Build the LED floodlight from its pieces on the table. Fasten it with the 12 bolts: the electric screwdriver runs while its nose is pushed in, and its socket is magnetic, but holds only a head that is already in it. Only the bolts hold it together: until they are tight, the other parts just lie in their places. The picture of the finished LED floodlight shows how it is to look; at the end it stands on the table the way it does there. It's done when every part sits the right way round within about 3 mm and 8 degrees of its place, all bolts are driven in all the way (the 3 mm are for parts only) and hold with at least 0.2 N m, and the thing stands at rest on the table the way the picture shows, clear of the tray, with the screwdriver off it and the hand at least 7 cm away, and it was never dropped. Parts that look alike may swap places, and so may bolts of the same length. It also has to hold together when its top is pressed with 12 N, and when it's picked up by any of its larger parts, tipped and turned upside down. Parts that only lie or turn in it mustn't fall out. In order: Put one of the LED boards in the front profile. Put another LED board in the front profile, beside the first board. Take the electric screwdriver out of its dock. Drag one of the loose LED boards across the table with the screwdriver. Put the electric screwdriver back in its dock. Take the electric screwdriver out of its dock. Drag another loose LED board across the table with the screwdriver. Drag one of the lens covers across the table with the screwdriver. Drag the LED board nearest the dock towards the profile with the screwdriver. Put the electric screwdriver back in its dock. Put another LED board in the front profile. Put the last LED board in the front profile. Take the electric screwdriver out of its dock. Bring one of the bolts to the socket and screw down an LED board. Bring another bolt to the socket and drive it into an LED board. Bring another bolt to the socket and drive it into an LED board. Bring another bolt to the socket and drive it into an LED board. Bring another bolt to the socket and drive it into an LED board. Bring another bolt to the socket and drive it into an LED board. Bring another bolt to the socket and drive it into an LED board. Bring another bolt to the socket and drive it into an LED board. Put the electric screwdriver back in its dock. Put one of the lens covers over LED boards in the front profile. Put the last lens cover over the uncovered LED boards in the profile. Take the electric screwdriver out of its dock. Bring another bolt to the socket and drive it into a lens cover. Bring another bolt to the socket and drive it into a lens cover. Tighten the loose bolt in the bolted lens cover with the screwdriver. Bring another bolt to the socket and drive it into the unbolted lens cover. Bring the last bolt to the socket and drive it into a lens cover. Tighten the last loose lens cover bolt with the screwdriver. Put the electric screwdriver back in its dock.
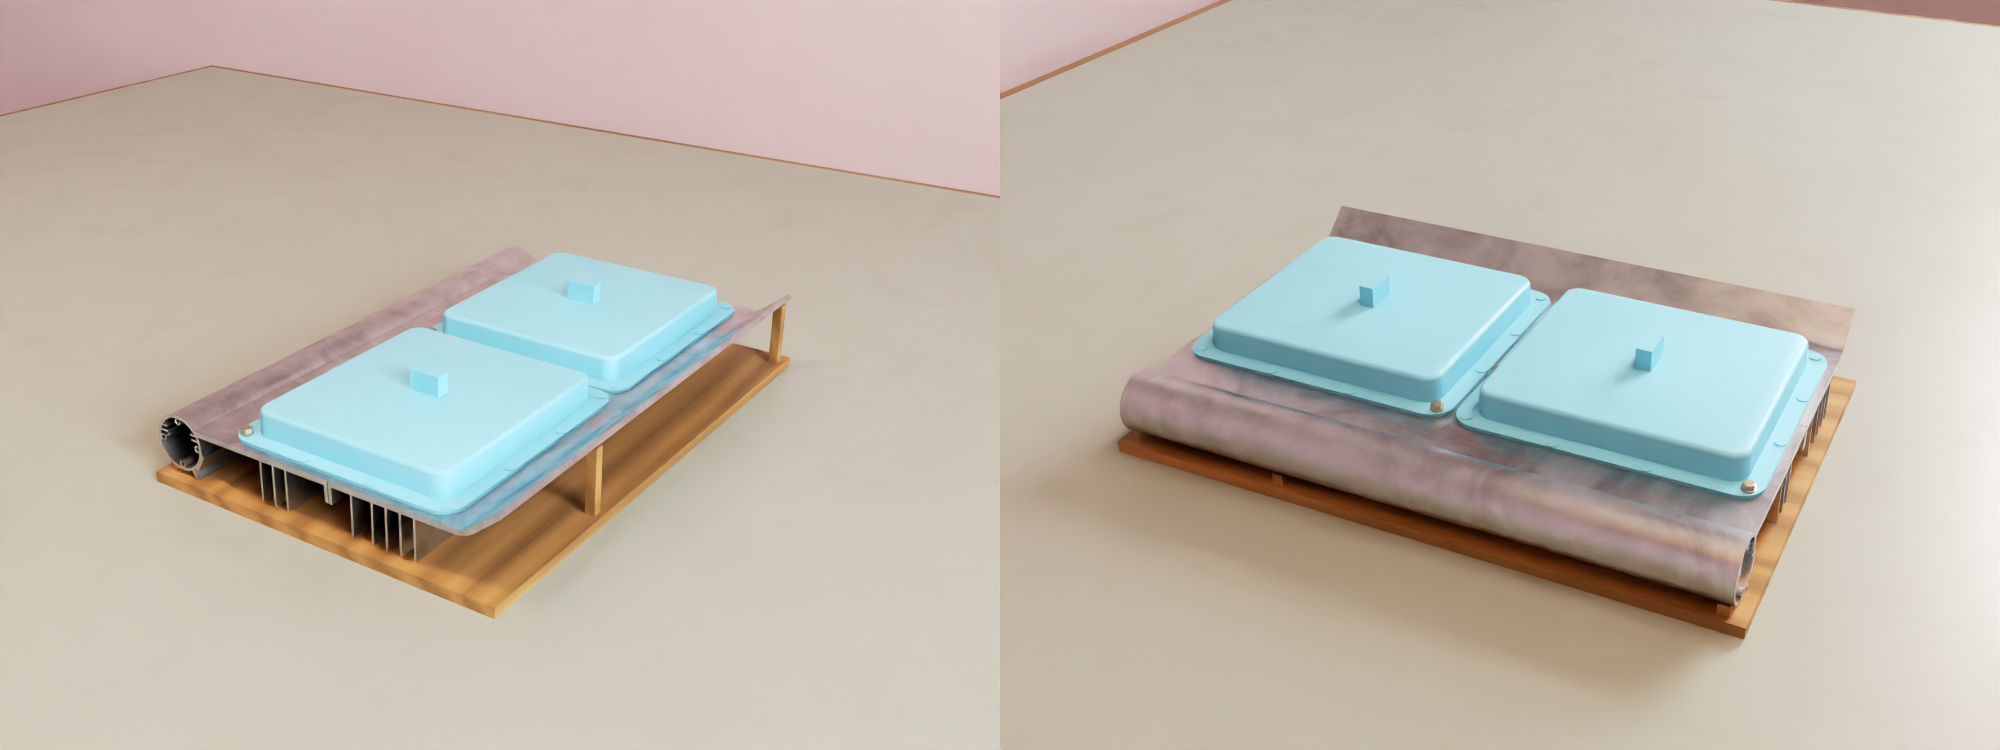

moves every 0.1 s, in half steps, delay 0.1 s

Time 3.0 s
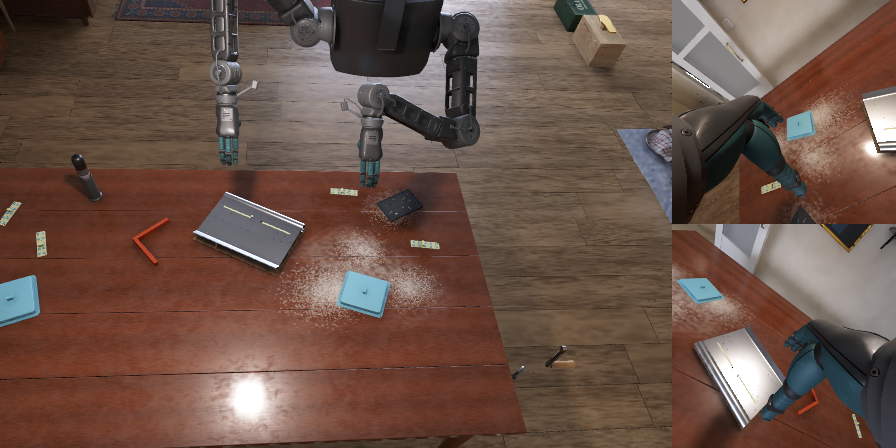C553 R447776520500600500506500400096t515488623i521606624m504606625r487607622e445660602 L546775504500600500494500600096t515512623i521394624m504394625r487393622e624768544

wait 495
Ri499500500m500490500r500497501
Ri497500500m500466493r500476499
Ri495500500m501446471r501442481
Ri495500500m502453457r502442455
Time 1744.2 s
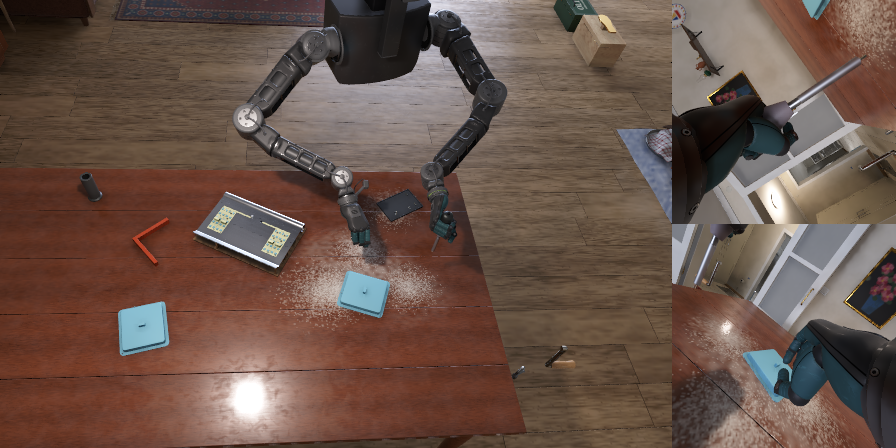C553 R547831473514590460530457415003t518534606i519560608m506544574r490540566e453779555 L616797459570506429571495570000t536437603i520465570m505467570r491469565e652762578

Lr500488487 B500500457
B500500449
Lm500486491 B500500442
B500500436
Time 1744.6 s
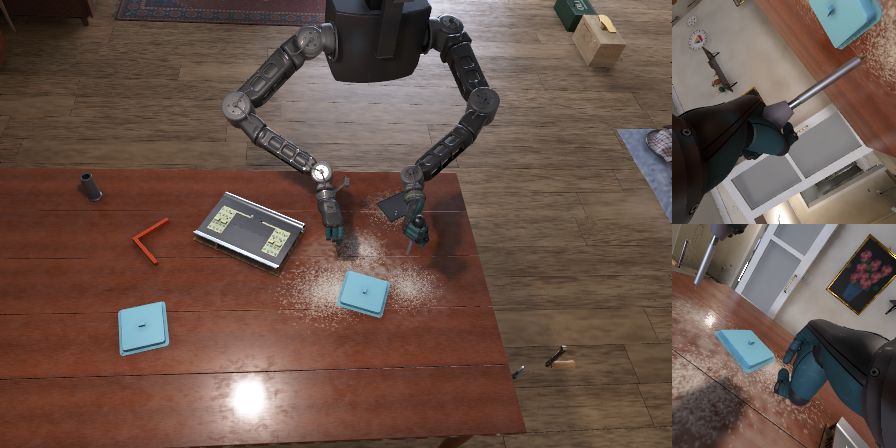C553 R526831476509590458519457412003t518534606i519560608m506544574r490540566e445779566 L593797453561506421579495561000t536437603i520465570m505467570r491469565e645762569

B500500431
B500500426
Lr499488487 B500500422
B500500419
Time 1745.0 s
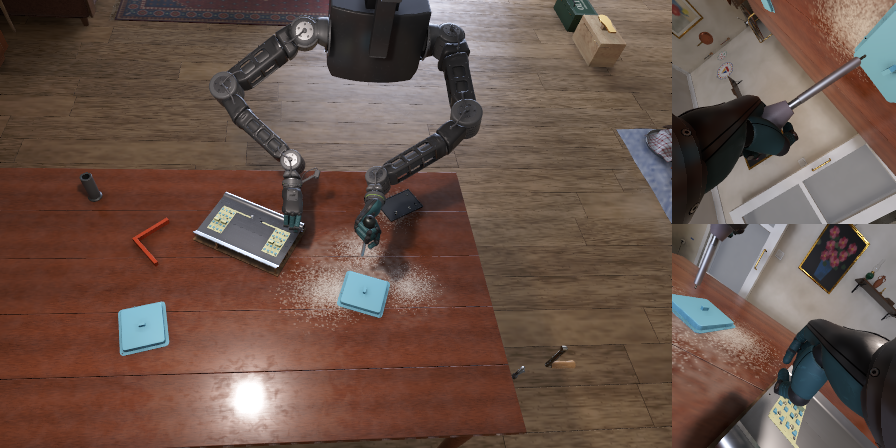C553 R487831488498590457497457410003t518534606i519560608m506544574r490540566e429779598 L546797450540506409592495540000t536437603i520465570m505467570r491469565e623762548

B500500418
B500500418
B500500419
Lr498488487 B500500421
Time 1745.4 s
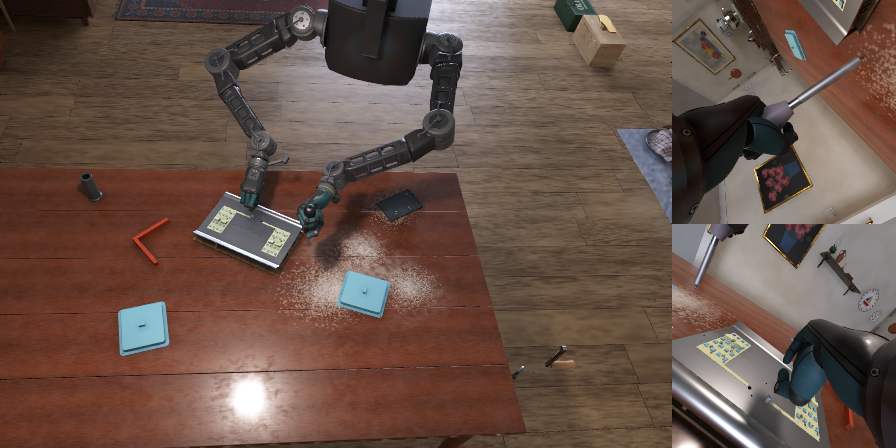C553 R452831510488590459475457413003t518534606i519560608m506544574r490540566e423779631 L500797459517506402599495516000t536437603i520465570m505467570r491469565e598762535

B500500423
B500500427
B500500432
B500500438
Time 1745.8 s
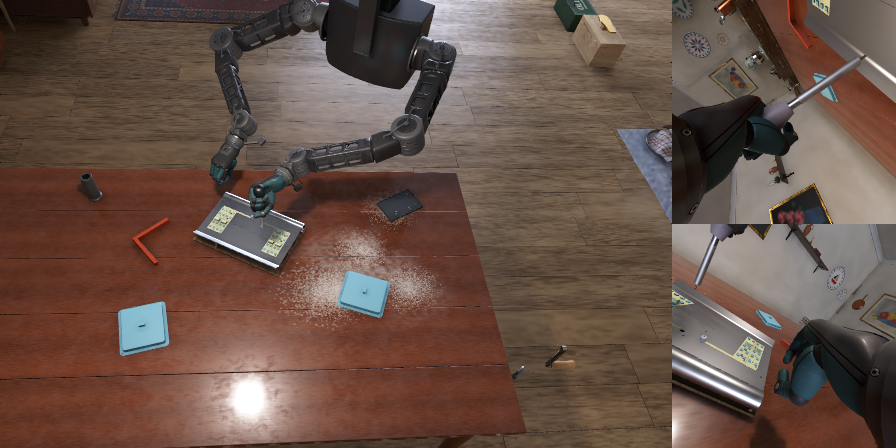C553 R426831536479590463456457421003t518534606i519560608m506544574r490540566e424779661 L462797476495506400600495494000t536437603i520465570m505467570r491469565e574762529

B500500445
B500500453
B500500461
B500500469
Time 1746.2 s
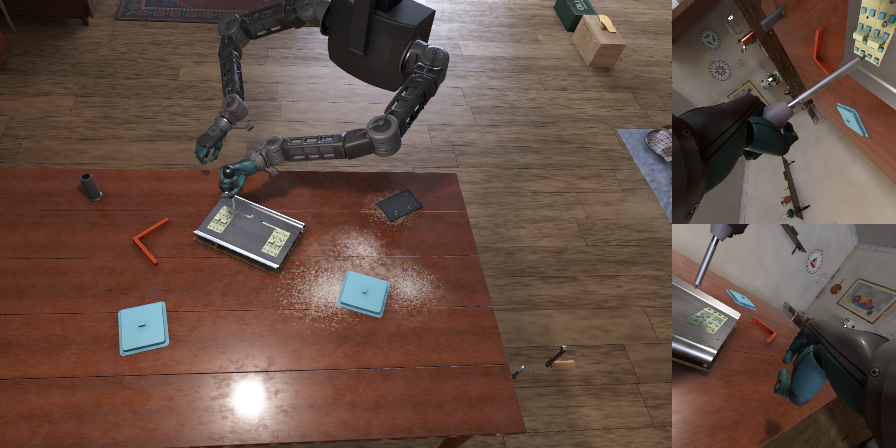C553 R412831557474590466445457428003t518534606i519560608m506544574r490540566e429779680 L439797491480506402598495480000t536437603i520465570m505467570r491469565e558762527

B500500478
Lr499488486 B500500487
hold
Li501491487
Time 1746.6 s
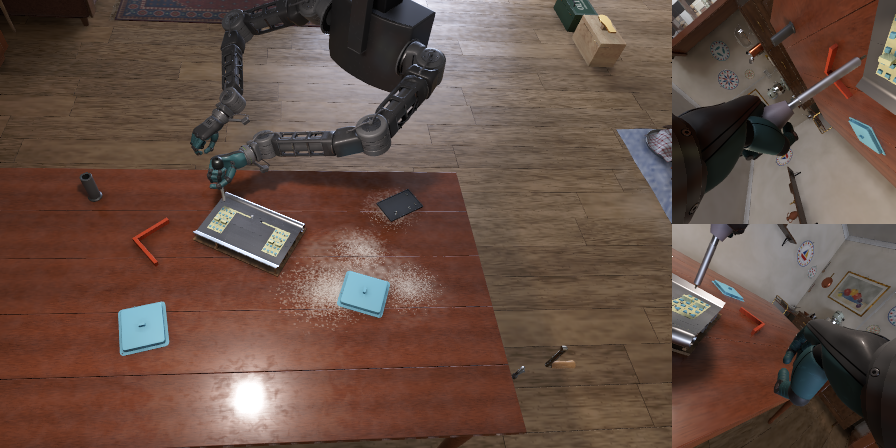C553 R409831563472590467442457431003t518534606i519560608m506544574r490540566e431779686 L432797497475506403597495475000t536437603i520465570m505467570r491469565e553762527

hold
hold
hold
hold
Lr500488487
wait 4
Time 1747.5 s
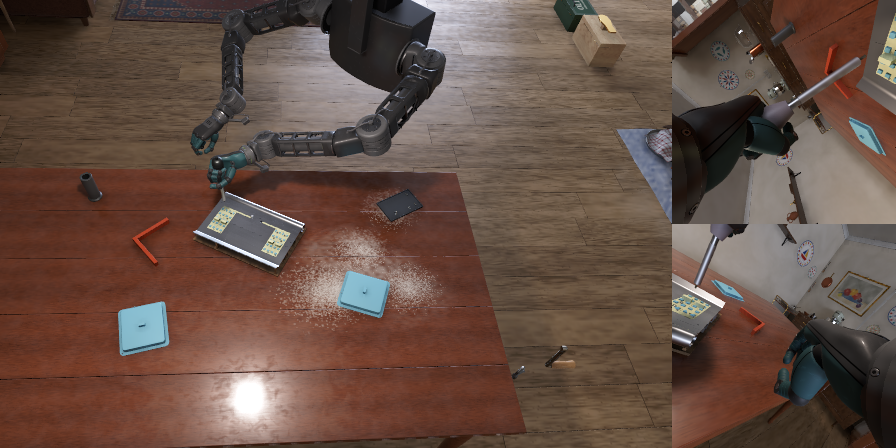C553 R409831563472590467442457431003t518534606i519560608m506544574r490540566e431779685 L432797497475506403597495475000t536437603i520465570m505467570r491469565e553762527

hold
Lr499488486
L493506504
L486518508502502499500
L487532509502504499500
L494540506
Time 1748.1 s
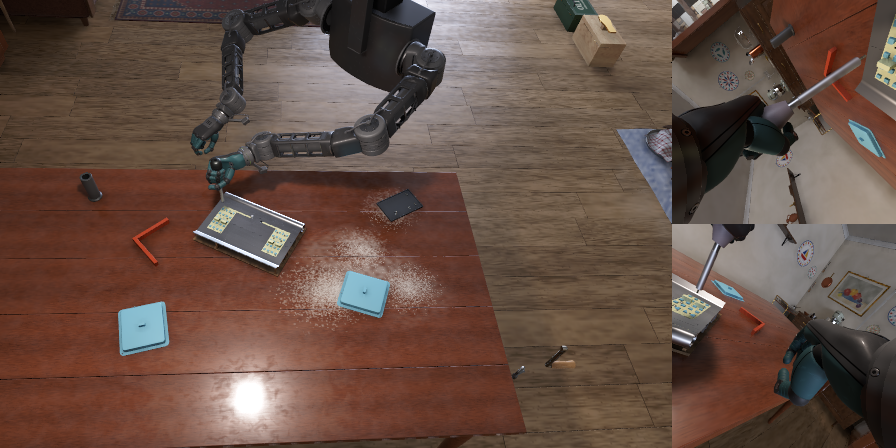C553 R409831563472590467442457431003t518534606i519560608m506544574r490540566e431779685 L430800498474506404596495474000t536437603i520465570m505467570r491469565e551764529

L500542500
L500536500
L500522500
L500508500r498488487
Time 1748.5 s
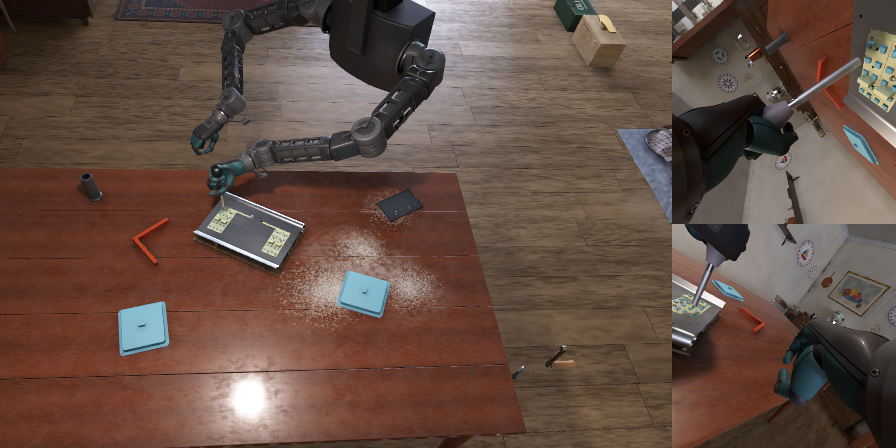C553 R409831563472590467442457431003t518534606i519560608m506544574r490540566e431779685 L430808498474506404596494474000t536437603i520465570m505467570r491469565e550768531

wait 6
Lr499488486
hold
hold
hold
Li502491486
hold
hold
hold
hold
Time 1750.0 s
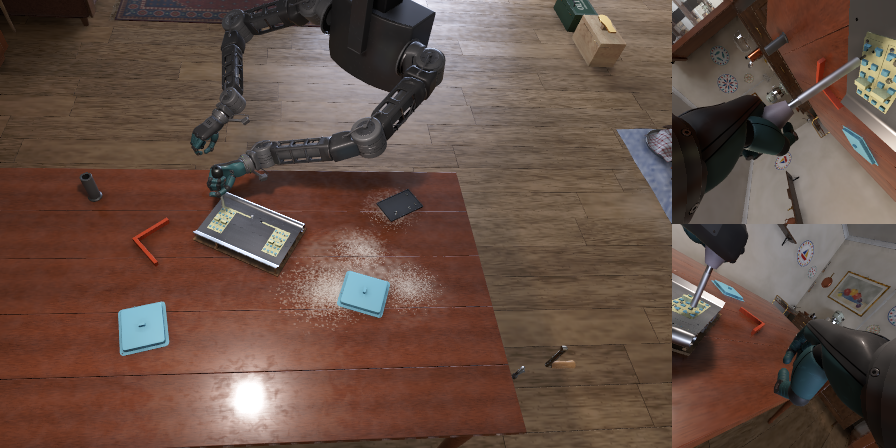C553 R409831563472590467442457431003t518534606i519560608m506544574r490540566e431779685 L430808498474506404596494473000t536437603i520465570m505467570r491469565e550769531

hold
hold
Lr500488486
hold
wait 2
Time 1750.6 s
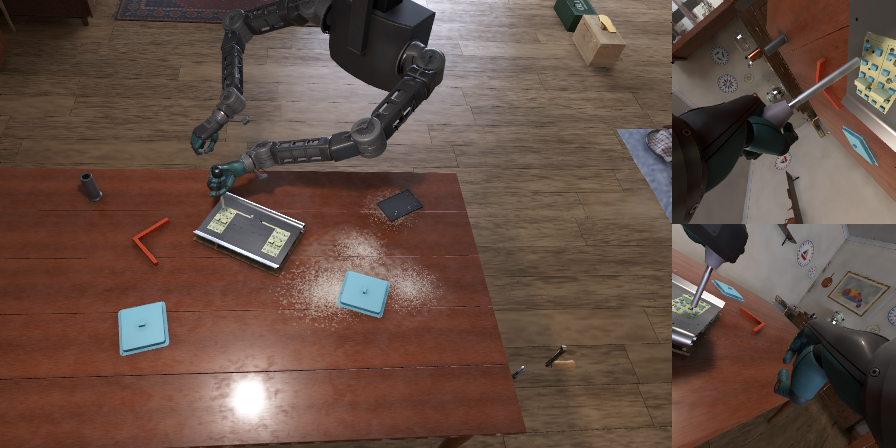C553 R409831563472590467442457431003t518534606i519560608m506544574r490540566e431779685 L430808498474506404596494473000t536437603i520465570m505467570r491469565e550769531

Lr499488487
hold
Li501491487
hold
hold
hold
hold
Lr498488487
hold
hold
Lm500486490
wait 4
Lm500486491r499488487
L499502498
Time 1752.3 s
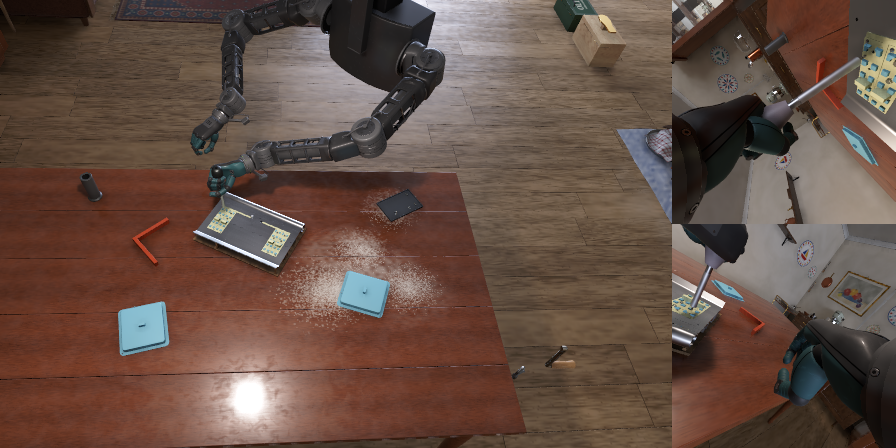C553 R409831563472590467442457431003t518534606i519560608m506544574r490540566e431779685 L430808498474506404596494473000t536437603i520465570m506467570r491469565e550769531

L499508498500500500500
L499508498
L499506498
L501502497
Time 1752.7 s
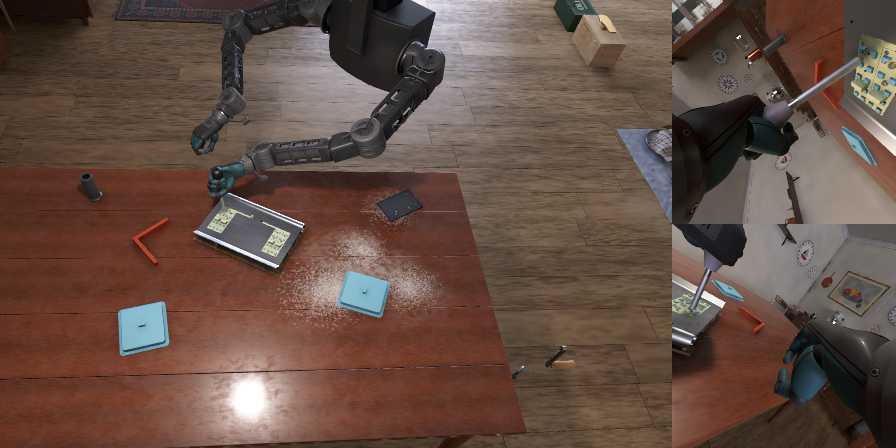C553 R409831563472590467442457431003t518534606i519560608m506544574r490540566e431779685 L430810498474506404596494473000t536437603i520465570m506467570r491469565e550769532

L500502500i501491486
L500502500
L500502500
hold
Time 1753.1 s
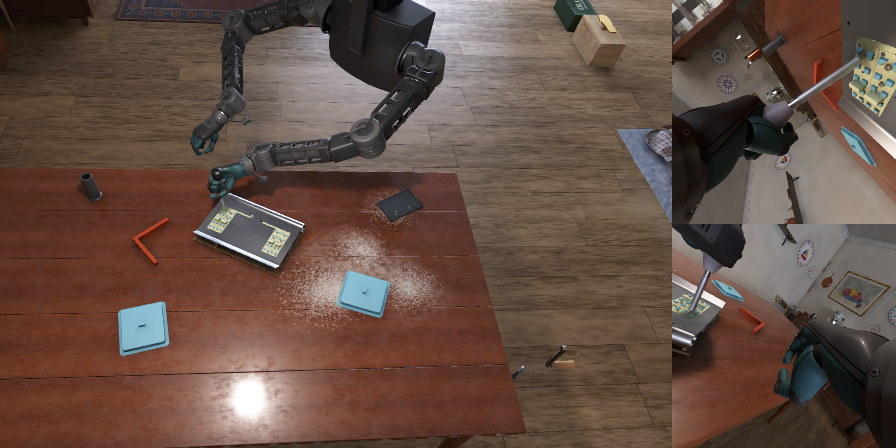C553 R409831563472590467442457431003t518534606i519560608m506544574r490540566e431779685 L430811498474506404596494474000t536437603i520465570m506467570r491469565e550770532

L500502500m499486491
L500502500
L500502500
L500502500
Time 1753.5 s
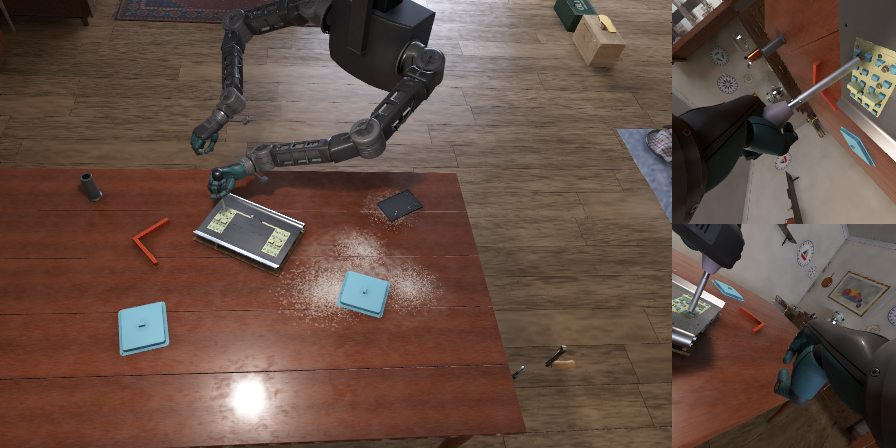C553 R409831563472590467442457431003t518534606i519560608m506544574r490540566e431779685 L430811498474506404596494474000t536437603i520465570m505467570r491469565e550770532

Lr500488487
L499502498
hold
L499502498
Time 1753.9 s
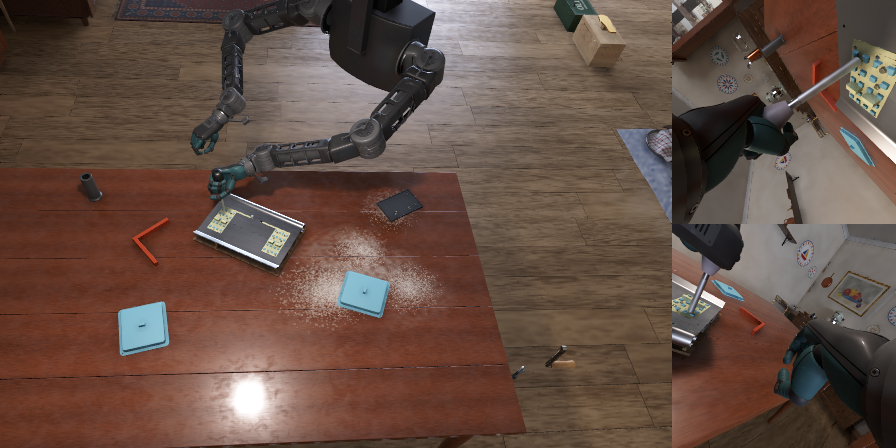C553 R409831563472590467442457431003t518534606i519560608m506544574r490540566e431779685 L430812498474506404596495474000t536437603i520465570m505467570r491469565e550771533

hold
L500498500
Lm500486491
Lr499488487
hold
hold
hold
hold
hold
hold
Lr498488487
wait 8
Lr499488486
hold
hold
hold
hold
hold
hold
Lr500488487
Li502491487
hold
hold
hold
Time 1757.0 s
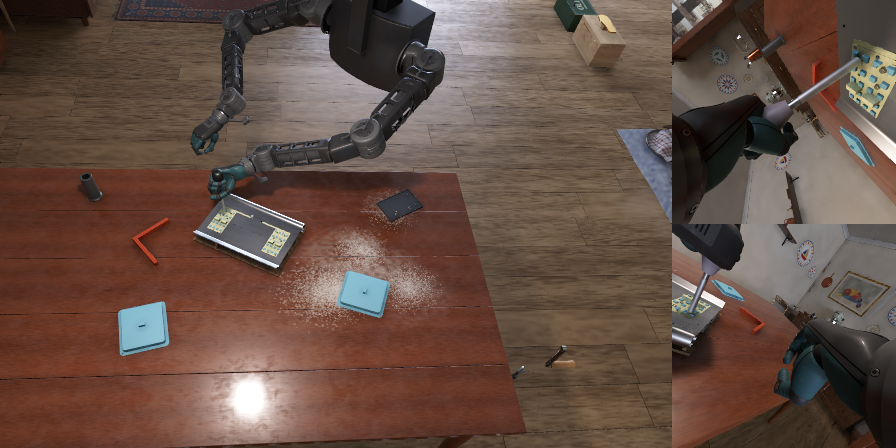C553 R409831563472590467442457431003t518534606i519560608m506544574r490540566e431779685 L430812498474506404596494474000t536437603i520465570m505467570r491469565e550771533

hold
hold
Lr499488486
hold
Li501491487
Lm500485492r498488487
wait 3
Li501491486m500486491
hold
L499500498
hold
L500502500r499488486
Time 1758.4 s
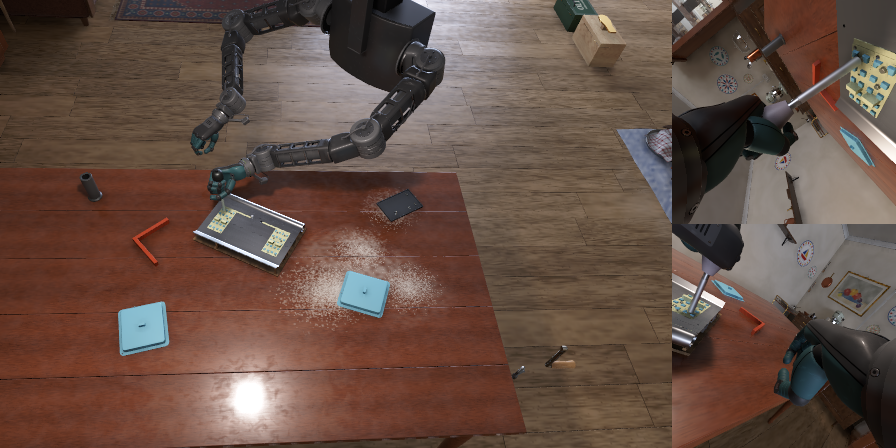C553 R409831563472590467442457431003t518534606i519560608m506544574r490540566e431779685 L430812498474506404596494473000t536437603i520465570m506466570r491469565e550771533

L501502502
L500502504
L497502504
L496504502m499486491
L496504500
L496504497
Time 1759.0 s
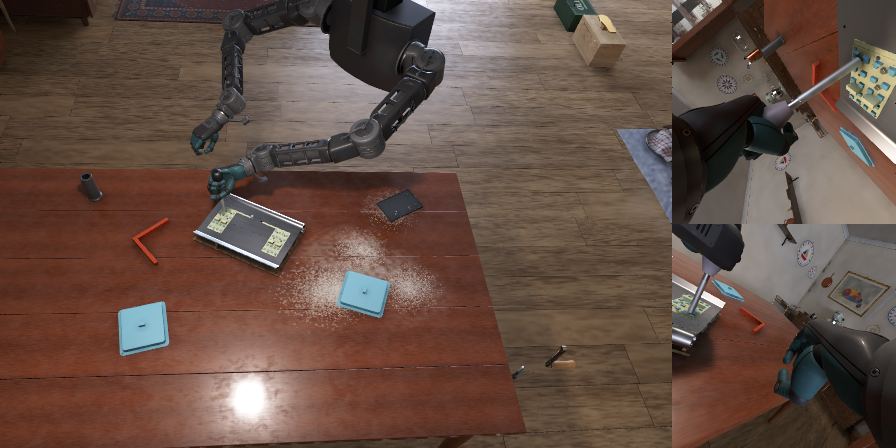C553 R409831563472590467442457431003t518534606i519560608m506544574r490540566e431779685 L430812498474506404596494473000t536437603i520465570m505467570r491469565e550771533

L500502496
L503502496
L505502497
L508504498m500486491r500488486
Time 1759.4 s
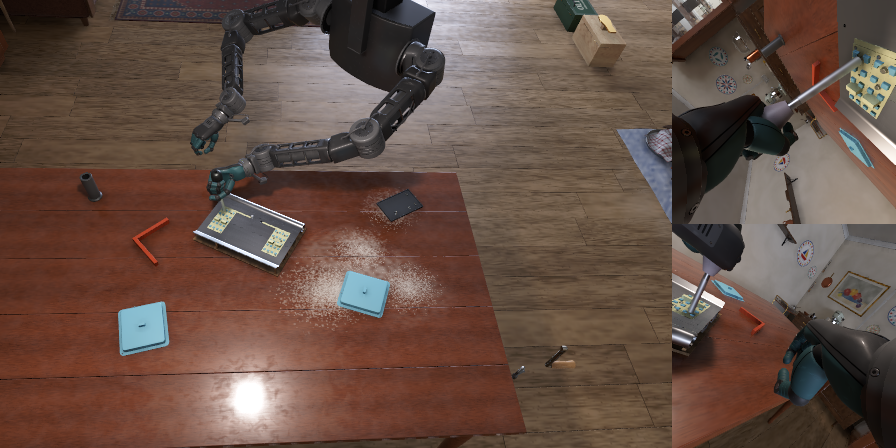C553 R409831563472590467442457431003t518534606i519560608m506544574r490540566e431779685 L430812497474507404596494473000t536437603i519465570m505467570r491469565e550771533

L507502501
L505502502
L501502502
L498504501
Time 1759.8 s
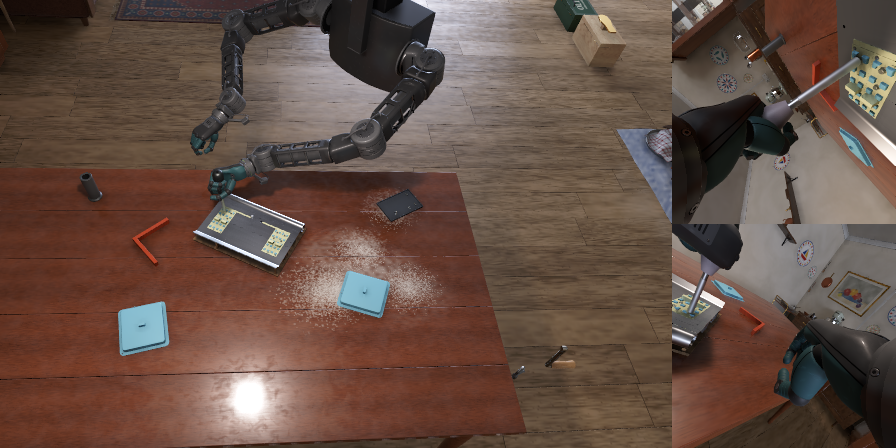C553 R409831563472590467442457431003t518534606i519560608m506544574r490540566e431779685 L431812498474506404596495474000t536437603i520465570m505467570r491469564e550771532

hold
L501506502
L501508502
L503508501r499488487
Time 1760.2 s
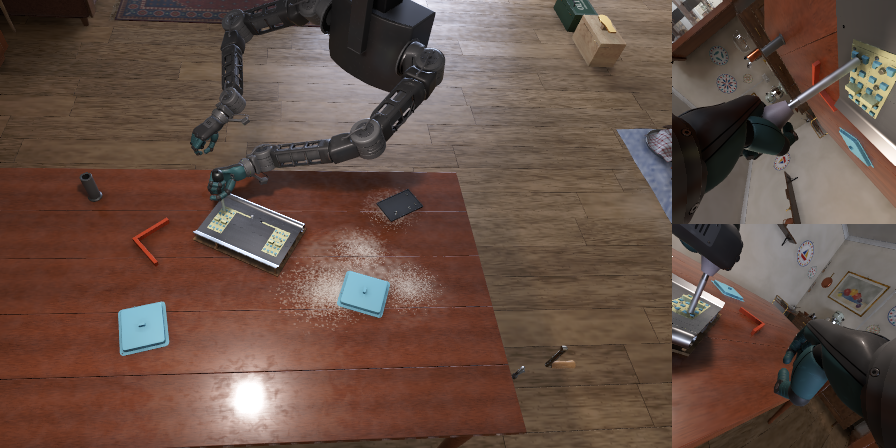C553 R409831563472590467442457431003t518534606i519560608m506544574r490540566e431779685 L430812498474506404596495474000t536437603i520465570m505467570r491469564e550771533

L503508501
L503508501
hold
hold
